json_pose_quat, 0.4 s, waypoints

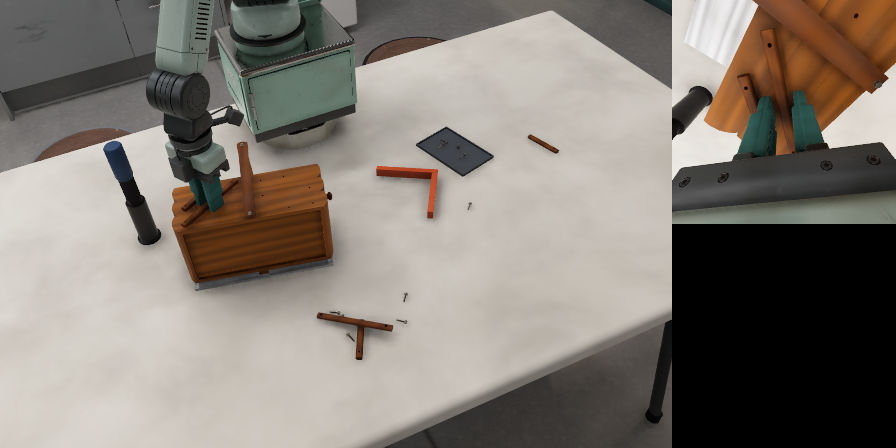R 356 -276 165, 0 -1 -100, 85 53 0, 22. Camera 1240 -337 920, -67 22 -70, 39 92 -8
{"arm": {"position": [0.356, -0.276, 0.165], "rotation": [0.002, 0.484, 0.875, -0.002], "gripper": 0.022}}

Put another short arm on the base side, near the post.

{"arm": {"position": [0.356, -0.275, 0.168], "gripper": 0.026}}
